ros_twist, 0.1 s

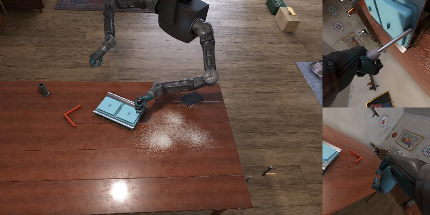R 620 -261 150, 42 0 -91, 91 0 42, 3, tips 17 34 106, 18 60 108, 6 43 74, -10 40 66. L 690 265 165, 80 59 -7, -59 80 5, 0, tips 36 -63 103, 20 -35 71, 5 -34 70, -9 -31 65. Base. Camera 1318 882 1419, -49 -35 -80, -66 74 8

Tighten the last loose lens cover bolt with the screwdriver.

right_twist: {linear: {x: 0.000, y: 0.000, z: 0.000}, angular: {x: 0.00, y: 0.00, z: 0.00}}
right_gripper: {position: 0.002}
right_thumb: {thumb_x: 0.000, thumb_y: 0.000, thumb_z: 0.000}
right_index: {index_x: 0.000, index_y: 0.000, index_z: 0.000}
right_middle: {middle_x: 0.000, middle_y: 0.000, middle_z: 0.000}
right_ring: {ring_x: 0.000, ring_y: 0.000, ring_z: 0.000}
left_twist: {linear: {x: 0.000, y: 0.000, z: 0.000}, angular: {x: 0.00, y: 0.00, z: 0.00}}
left_gripper: {position: 0.000}
left_thumb: {thumb_x: 0.000, thumb_y: 0.000, thumb_z: 0.000}
left_index: {index_x: 0.000, index_y: 0.000, index_z: 0.000}
left_middle: {middle_x: 0.000, middle_y: 0.000, middle_z: 0.000}
left_ring: {ring_x: 0.000, ring_y: 0.000, ring_z: 0.000}
cmd_vel: {linear: {x: 0.000, y: 0.000}, angular: {z: 0.00}}
